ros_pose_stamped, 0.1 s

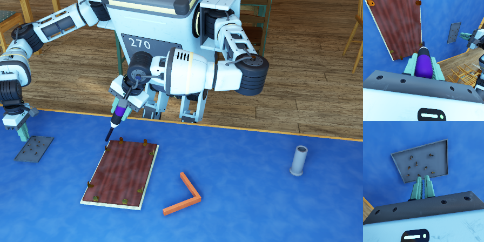R 510 -347 58, 0 1 -100, 95 31 0, 7. L 447 63 247, -2 -47 -88, 0 -89 47, 32. Base. Camera 1200 628 878, -74 -34 -59, -42 91 0
right_pose: {position: {x: 0.5101, y: -0.3465, z: 0.0583}, orientation: {x: -0.586, y: -0.810, z: -0.003, w: 0.002}}
right_gripper: {position: 0.0074}
left_pose: {position: {x: 0.4470, y: 0.0630, z: 0.2466}, orientation: {x: 0.971, y: 0.000, z: -0.009, w: 0.240}}
left_gripper: {position: 0.0319}
base: {forward: 0.0000, left: 0.0000, turn_left: 0.000}

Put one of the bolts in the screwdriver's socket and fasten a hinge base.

right_pose: {position: {x: 0.5098, y: -0.3461, z: 0.0586}, orientation: {x: -0.586, y: -0.810, z: -0.003, w: 0.002}}
right_gripper: {position: 0.0087}
left_pose: {position: {x: 0.4477, y: 0.0610, z: 0.2465}, orientation: {x: 0.971, y: -0.002, z: -0.005, w: 0.240}}
left_gripper: {position: 0.0001}
